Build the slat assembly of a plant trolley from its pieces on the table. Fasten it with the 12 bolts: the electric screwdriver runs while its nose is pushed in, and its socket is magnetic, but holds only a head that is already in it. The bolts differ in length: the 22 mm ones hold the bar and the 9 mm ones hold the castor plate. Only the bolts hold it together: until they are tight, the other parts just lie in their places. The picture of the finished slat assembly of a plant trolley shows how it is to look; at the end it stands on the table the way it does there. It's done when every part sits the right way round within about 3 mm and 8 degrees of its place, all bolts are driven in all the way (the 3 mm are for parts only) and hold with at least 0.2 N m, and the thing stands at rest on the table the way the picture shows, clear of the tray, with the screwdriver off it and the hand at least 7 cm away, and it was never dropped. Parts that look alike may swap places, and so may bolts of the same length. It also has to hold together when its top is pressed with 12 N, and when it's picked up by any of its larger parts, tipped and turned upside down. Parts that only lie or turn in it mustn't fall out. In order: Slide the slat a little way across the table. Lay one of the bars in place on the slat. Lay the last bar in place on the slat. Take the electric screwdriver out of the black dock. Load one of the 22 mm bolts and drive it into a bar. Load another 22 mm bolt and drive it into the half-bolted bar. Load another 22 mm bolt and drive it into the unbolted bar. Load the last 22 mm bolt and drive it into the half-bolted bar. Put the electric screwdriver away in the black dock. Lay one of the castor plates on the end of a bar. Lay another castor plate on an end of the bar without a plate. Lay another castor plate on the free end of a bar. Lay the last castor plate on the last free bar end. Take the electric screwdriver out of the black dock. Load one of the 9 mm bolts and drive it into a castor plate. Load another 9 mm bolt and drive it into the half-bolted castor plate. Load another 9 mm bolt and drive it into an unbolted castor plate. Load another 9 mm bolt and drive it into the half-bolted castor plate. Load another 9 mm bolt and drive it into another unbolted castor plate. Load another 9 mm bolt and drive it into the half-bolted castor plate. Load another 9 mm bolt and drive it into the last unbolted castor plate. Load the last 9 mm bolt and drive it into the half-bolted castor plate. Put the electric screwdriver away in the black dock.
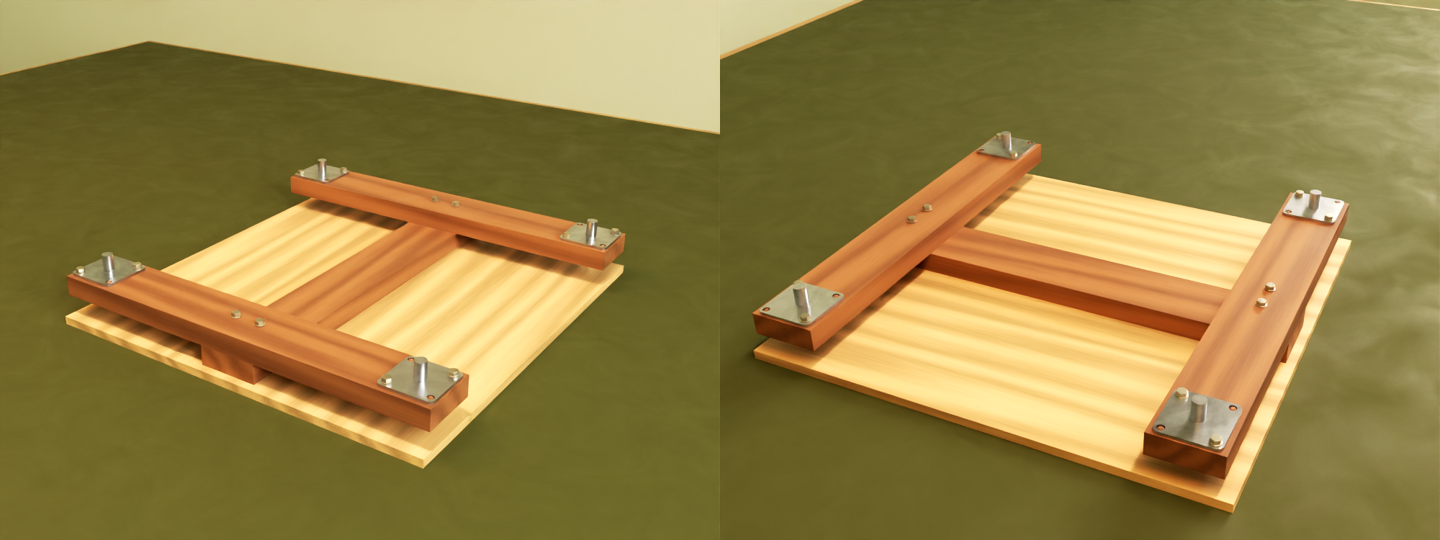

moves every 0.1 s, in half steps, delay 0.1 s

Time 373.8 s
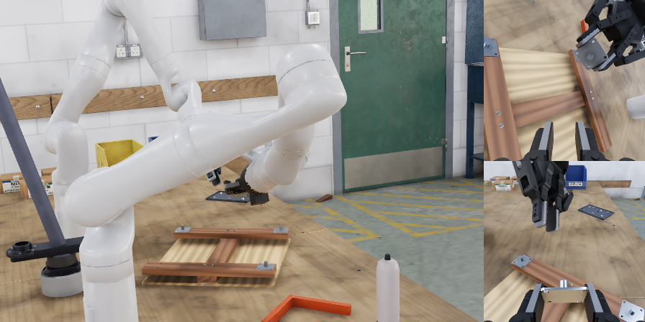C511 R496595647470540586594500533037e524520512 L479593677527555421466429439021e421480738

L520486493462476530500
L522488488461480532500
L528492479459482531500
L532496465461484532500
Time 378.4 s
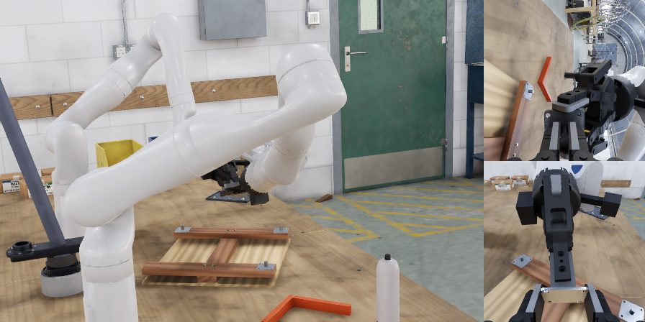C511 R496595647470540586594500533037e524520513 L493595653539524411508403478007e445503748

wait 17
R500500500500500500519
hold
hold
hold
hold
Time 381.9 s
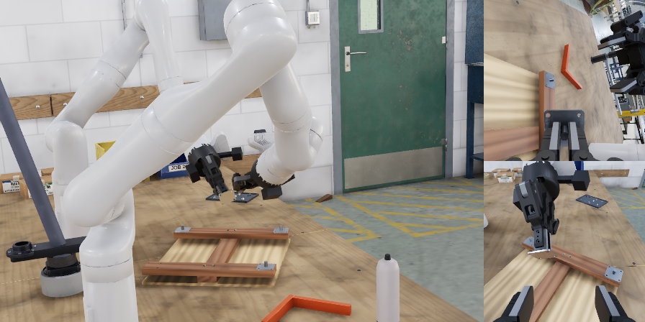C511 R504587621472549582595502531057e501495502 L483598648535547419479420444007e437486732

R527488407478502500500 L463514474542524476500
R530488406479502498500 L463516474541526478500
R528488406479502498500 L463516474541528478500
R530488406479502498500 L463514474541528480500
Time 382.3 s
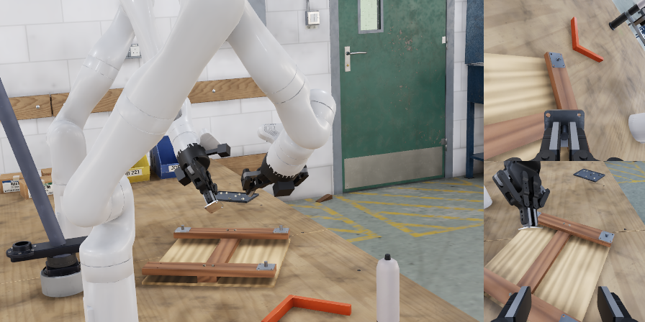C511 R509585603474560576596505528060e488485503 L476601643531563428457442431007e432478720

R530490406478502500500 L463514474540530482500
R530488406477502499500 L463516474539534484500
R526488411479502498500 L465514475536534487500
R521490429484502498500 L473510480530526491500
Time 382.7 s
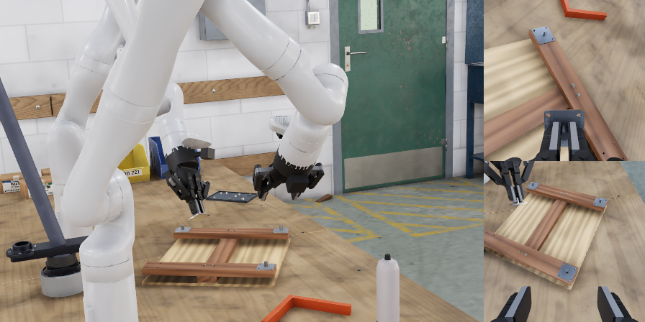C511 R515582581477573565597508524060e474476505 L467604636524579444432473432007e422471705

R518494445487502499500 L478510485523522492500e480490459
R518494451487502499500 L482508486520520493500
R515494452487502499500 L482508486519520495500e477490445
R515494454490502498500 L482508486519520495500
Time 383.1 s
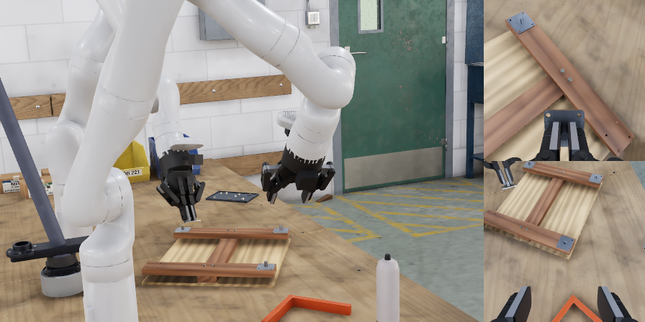C511 R519580570479578559597509522060e471475506 L464606633521585452422485439007e419469698

R515494454490502498500 L481508488517520496500e472494441
R513494451490502498500 L481508488517520496500
R513492451489502500500 L479508487519522495500
R517494444487502499500 L477508486521524496500e469498438
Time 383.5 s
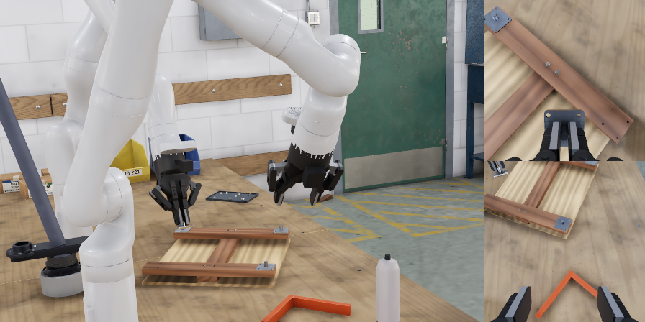C511 R522579558482583553598510519060e468473507 L459608630516591462412496453007e413468683

R517492442486502498500 L478508485520526498500
R520492437486504497500 L475510483522528498500
R523490429486504497500 L472512480524532499500
R523490423484504498500 L468512478526536500500
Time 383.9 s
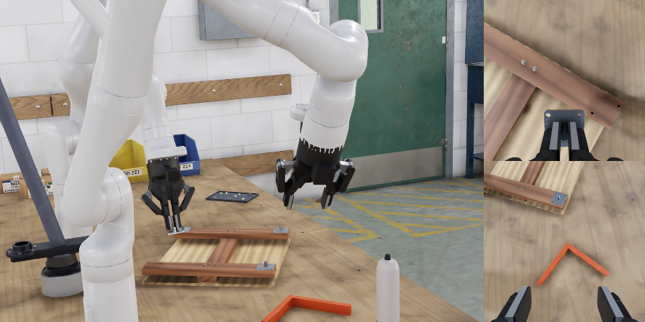C511 R526577544485588545598509515060e467473507 L453610626511596474404504473007e407468672

R525488417482504497500 L466514477528540501500
R528488410480504496500 L464516477529544503500
R528488406480506496500 L465520475528544505500
R527488407480506496500 L469528476525540508500
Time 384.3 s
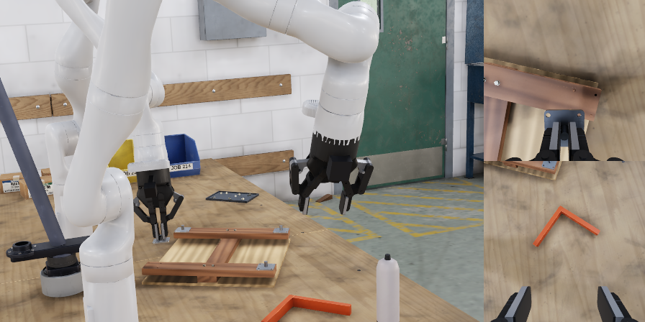C511 R532574525489594533599508510060e466473507 L446613621504600491400504505007e405472659

R527488407480506496500 L476536484517528507500
R529486408478504495500 L488540493509514504500e514524456
R527488407478504495500 L495526496
R527488407481506494500 L498510499500502500500
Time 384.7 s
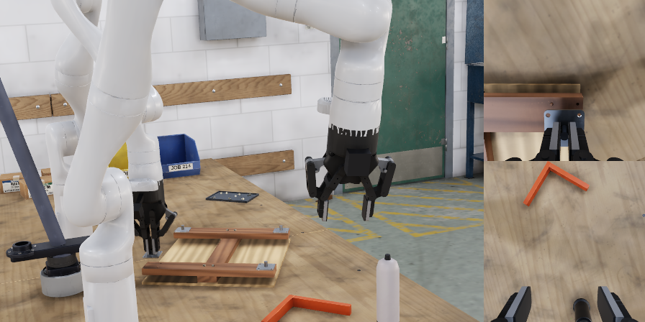C511 R537571508493597521600506506060e467473506 L443620619500600500402500519007e407476651

R528488406481506494500
R528486406481506494500
R528492410481506494500
R525502417481506494500
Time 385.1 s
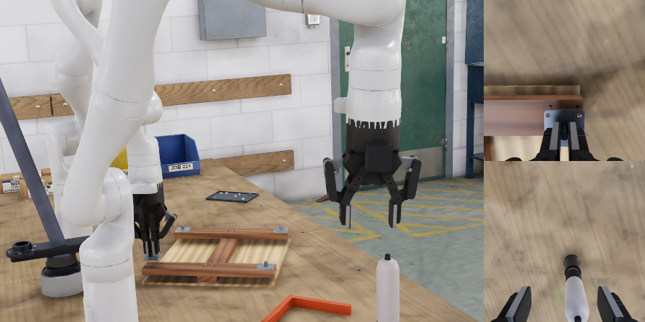C511 R543568487497600508600503501060e469475504 L442620619500600500402500520007e408477650

R518518445
R508530475494500498500
R500526494496500498500
R500510500
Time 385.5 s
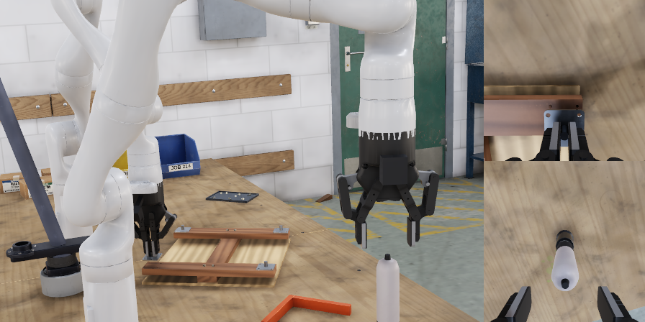C511 R546573477499600501600501499060e472477501 L442620619500600500402500520007e408477650

hold
hold
hold
hold
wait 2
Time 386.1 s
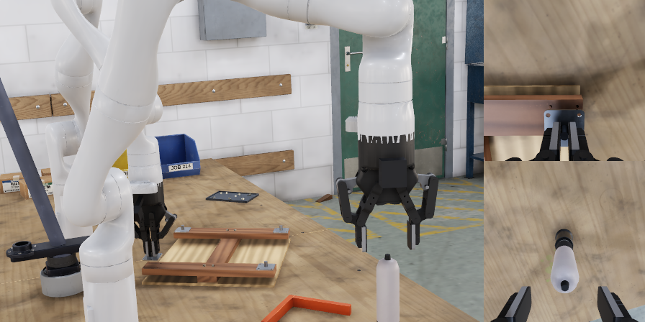C511 R546573477500600500600500498060e472477502 L442620619500600500402500520007e408477650

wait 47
R500510500 L502504501499500502500
R500526500 L502510501
R499540502 L501516503499500502500
R502544501 L499516502
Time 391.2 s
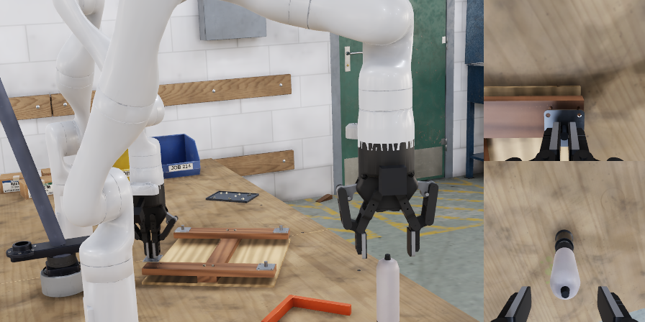C511 R546577478500600500600500498060e472477501 L443622619499600499402499520007e409477649

R502546501 L500514500
R499548502 L501508498
R499542502 L500506500
R499534502500500500460 L500504500
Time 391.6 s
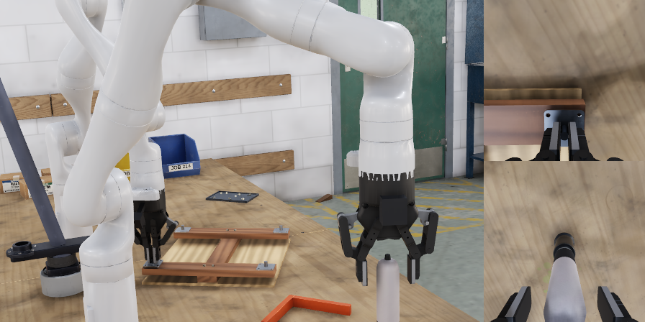C511 R546587478500600500600500498060e475479499 L443624619499600499402499520007e411479648

R500524500500500500460 L499504502
R500510500500500500460 L500504500
R500500500500500500460 L500504500
R500500500500500500468 L500506500
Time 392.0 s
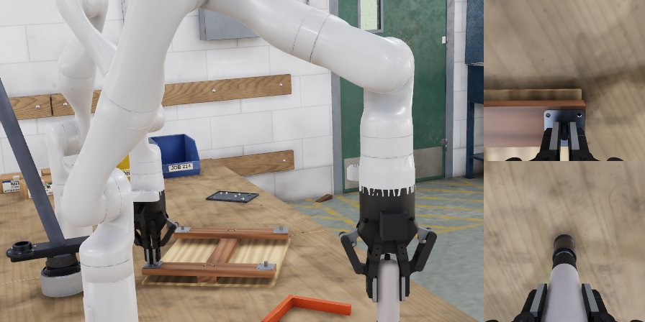C511 R546591478499600500600501498032e476480498 L443625619499600499402499520007e411479648

hold
hold
hold
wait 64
R500496500 L500506500502500501514
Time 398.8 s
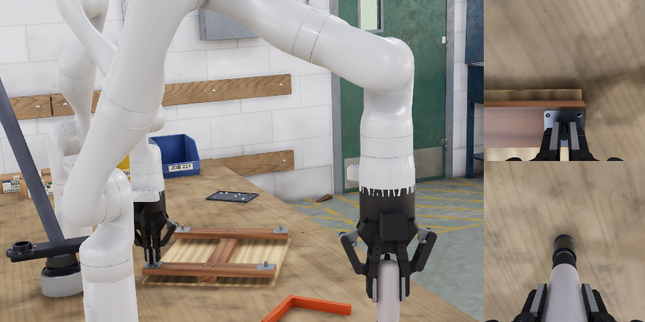C511 R546591478499600500600501498032e476480498 L443625619499600499402499520007e411479648

R500486500
R500470500
R502446501 L500504500
R503436499 L500498500
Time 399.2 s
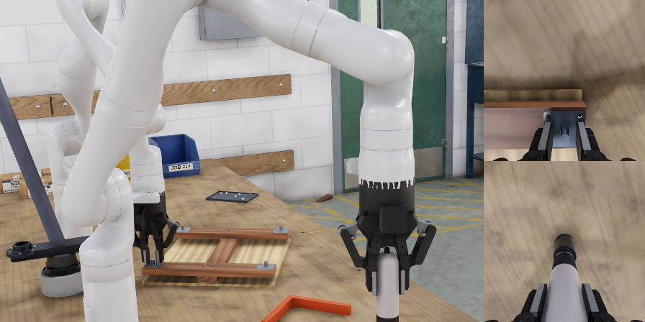C511 R546585478499600500600501498032e475479499 L443626619499600500402499520021e411479647

R503430499 L499492502
R502432501 L500484500
R502430501 L500476500
R501434503 L500468500
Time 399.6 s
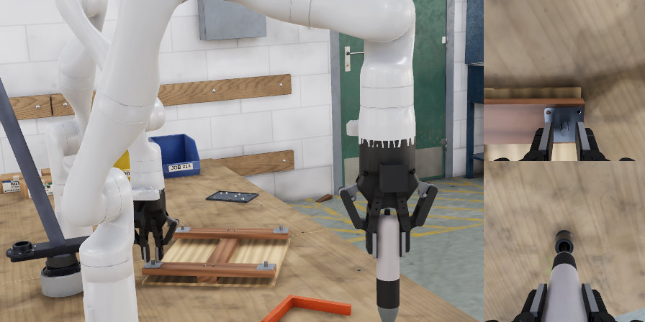C511 R546571478500600500600500499032e472477502 L442623619499600500402499520021e410478649

R498444506 L502456501
R492454518502500501500 L503450510500498500500
R482472549504500502500 L512446535500494500500
R474488578506500502500 L519454564502492501500e483474551
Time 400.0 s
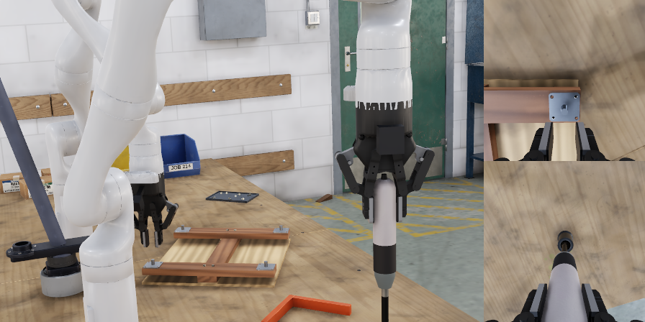C511 R545561481499600501600501498032e471476504 L443614620499600499402499519021e407474654

R471496592507500503500 L526476584502490501500
R469498591507500503500 L527498593501488503489
R470500594509498504500 L531508597500486500500
R470498594510498502500 L529508596500486500500
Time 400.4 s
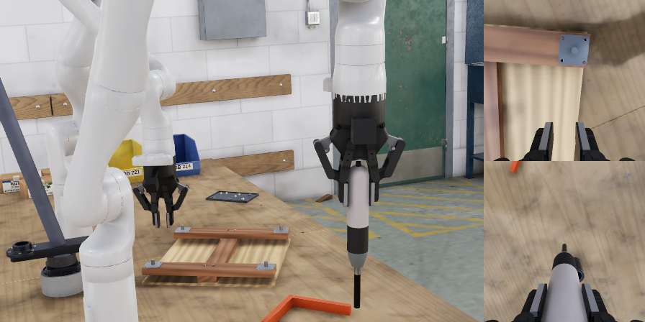C511 R539561500497600506600503499032e465471512 L449609639498600500401498510020e406470665

R469498591509500504500 L529508596502486501500e515496528
R470498594507500503500 L531506597502486501500
R470500594507500503500 L529508596502488501500
R469500591510500502500 L529508596501488498500
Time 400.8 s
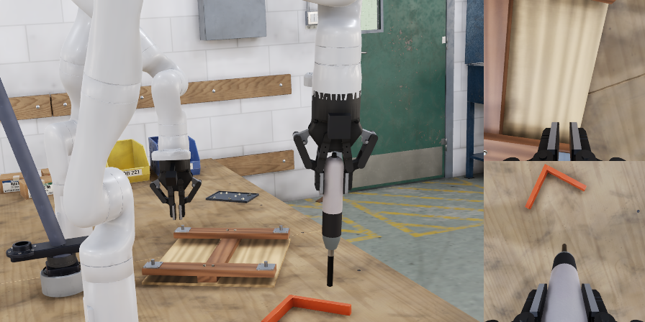C511 R531561523495599513600505499032e458467520 L457611662498600500400498499010e411469674

R469502591509498504500 L528508596503488499500
R468498593509498504500 L529508596502486501500
R468498593507500503500 L530508595502486501500e532508522
R468498593508500501500 L529508596503486499500
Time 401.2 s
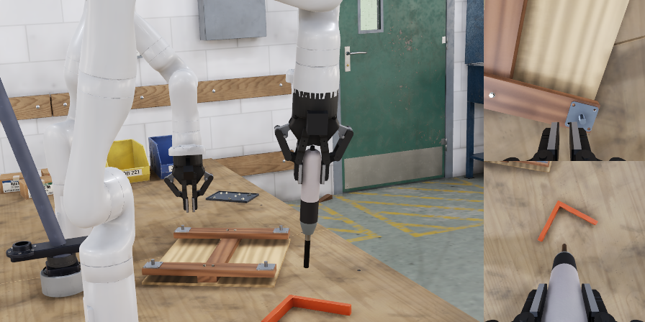C511 R525562541493598518600507500032e454465525 L462613681498600500400498491010e416470679

R468500593510500502500 L529508596503486499500
R468502593509500504500 L531508599500488500500
R469502591509498504500 L531508597500488500500
R469500591507498503500 L531508597502486501500
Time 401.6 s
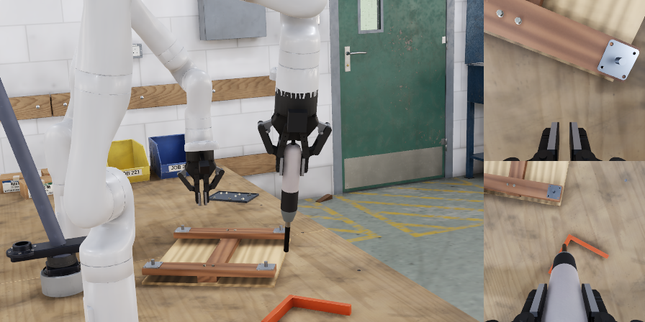C511 R518563563491597525600509501032e450464530 L470615704498600501402498480010e426472688

R471500592510500502500 L530508595503486499500e541520532
R471498592510500502500 L531508597501488498500
R469500591509500504500e504500502 L529508596500488500500
R470500594507500503500 L529508596502486501500
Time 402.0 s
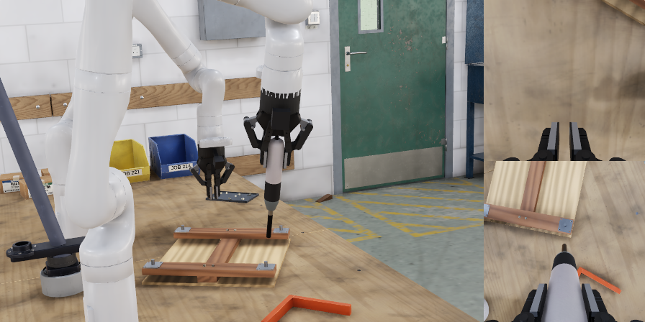C511 R512563581489595530599510502032e449463532 L476616723498600501404499472010e432476694

R471502592508500501500 L529508596503486499500
R469500591510498502500 L529508598501488498500
R469500591510500502500 L529508596501488498500e539532546
R469498591509500504500 L530510595502486501500
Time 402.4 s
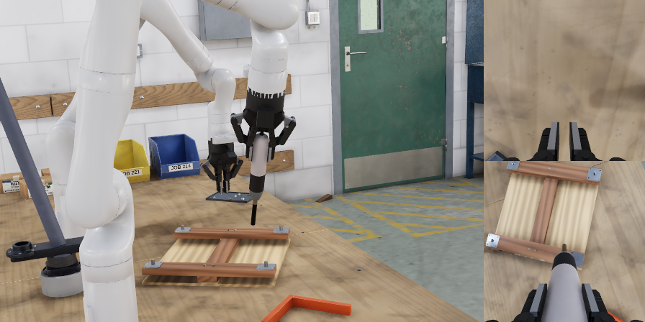C511 R505564603487593536599512503032e452464534 L483618746498600502408499461010e443483707

R468498593509500504500 L530508595502486501500
R470496594510500502500 L529506596501488498500
R469498596510498502500 L529506596501488498500
R470498594510498502500 L527514591501488498500
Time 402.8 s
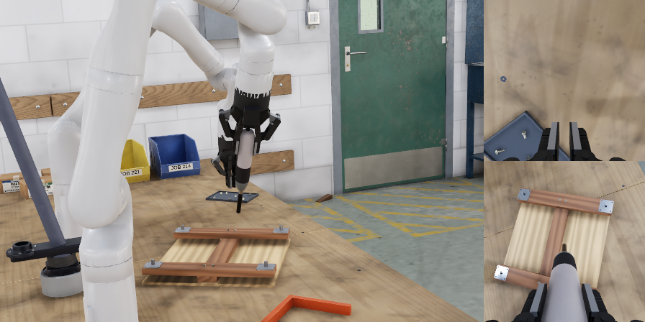C511 R498564624485590541599514504032e459465537 L490620767498600502412500452010e450491719

R472500590510500502500 L525530582503488499500
R471498592510500502500 L519544564502490501500
R471498592510500502500 L512548535500496500500e528542527
R469498591510500502500 L504540512
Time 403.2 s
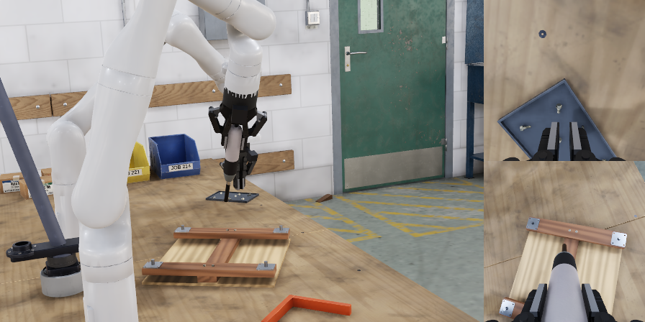C511 R492565641483587546599516505032e465467541 L493627780498600503415499447010e455500727

R471498592510500502500 L502522501
R473498593510500502500
R474498589508500501500
R475498581508500501500
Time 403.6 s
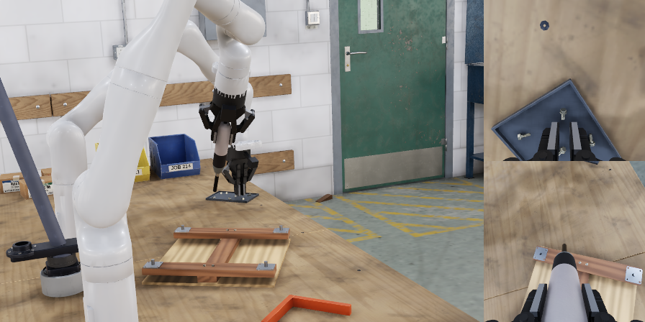C511 R484565663481584551598518507032e473471553 L494631781498600503415500447010e457503729

R480498563508500501500 L500500500
R488500540
R496496520
hold
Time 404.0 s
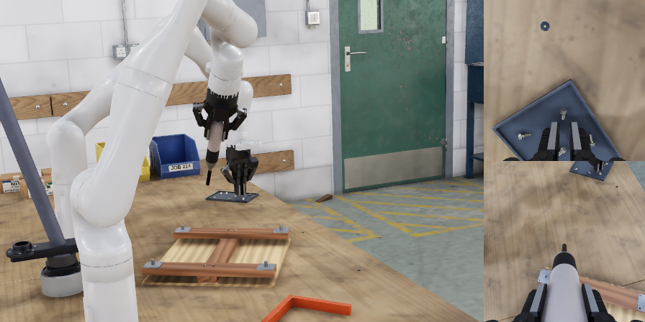C511 R481565673481582553598518507032e476473559 L494631781498600503415500447010e457503729

hold
hold
R500498500502500501500
hold
hold
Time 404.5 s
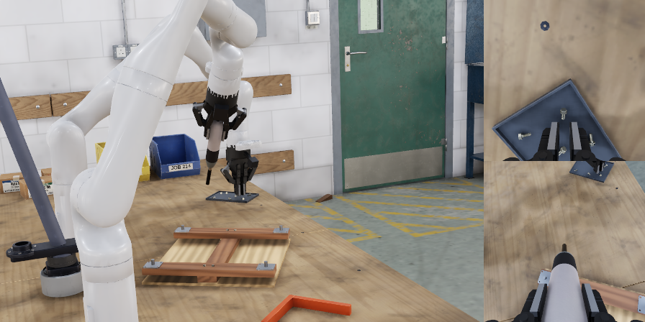C511 R481565673481582554598518507032e476473559 L494631781498600503415500447010e457503729

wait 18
L500504500
L503508499500504500500
L503512499500506500500
L502512501
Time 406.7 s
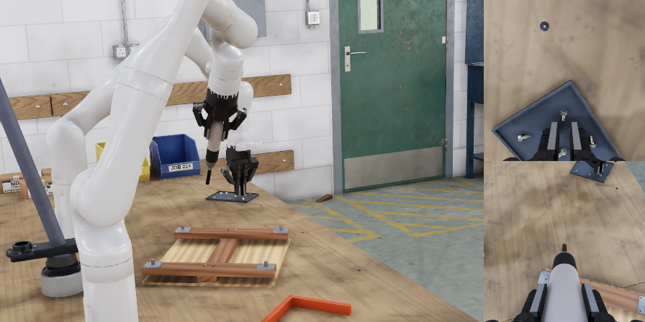C511 R481565673481582554598518507032e476473559 L494632781498600503414500448010e458504729

L499512502
L500510500
L500506500
hold
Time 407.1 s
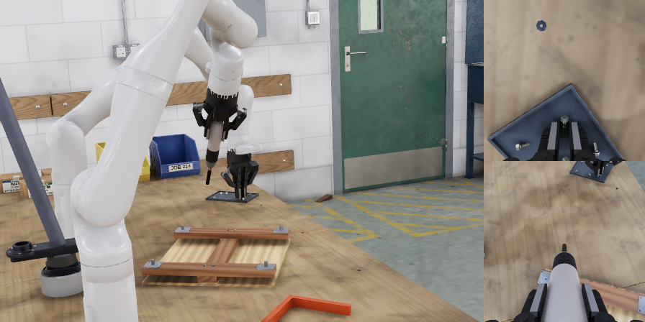C511 R481565673481582554598518507032e476473559 L494634781498600503414500449010e458505730

L500502500500500500490
hold
hold
hold
hold
